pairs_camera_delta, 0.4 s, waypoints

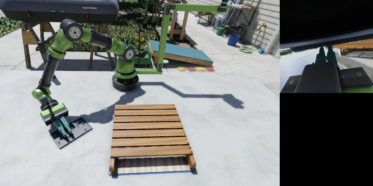R -303 162 633, 63 74 -24, 69 -40 60, 11. Camera 551, 5 -80 -60

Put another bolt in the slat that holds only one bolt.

position x=-1 y=+7 z=+5
